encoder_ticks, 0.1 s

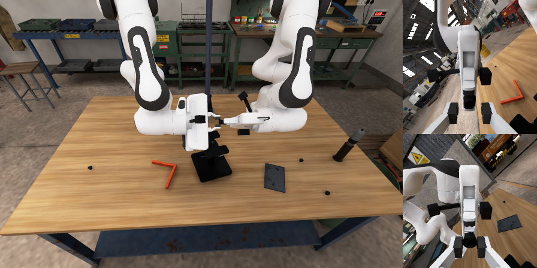R joints -31 0 52 138 106 77 85, 489 -14 349, 0 100 -1, 71 -1 -70, 19. L joints 35 -1 -15 139 105 77 -5, 488 19 348, 0 -100 -1, -71 1 -71, 32. Camera 991 -105 770, -72 5 -69, 6 100 1
1694,2044,2635,3623,3252,2919,3013,19,2448,2041,1874,3632,3239,2922,1986,32

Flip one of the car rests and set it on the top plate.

1694,2043,2635,3623,3252,2919,3013,15,2452,2044,1880,3628,3248,2915,1986,32
